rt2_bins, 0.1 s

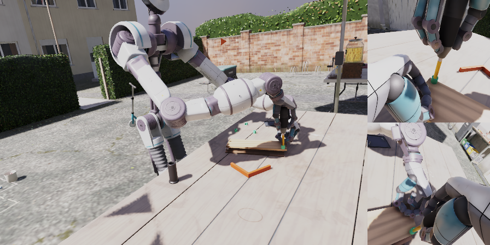R 707 96 919, -3 -8 -100, 49 87 -8, 25, tips 23 36 153, 34 79 153, 9 82 153. L 681 154 805, -32 -56 -77, -87 49 0, 0, tips 24 -50 132, 28 -67 135, 9 -55 81. Base. Camera 1056 -1065 1352, -61 73 -31, 78 61 -11

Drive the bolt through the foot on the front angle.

0 128 128 126 128 128 128 233 128 128 128 128 128 128 128 128 128 128 128 128 128 128 128 255 128 128 128 128 128 128 128 128 128 128 128 128
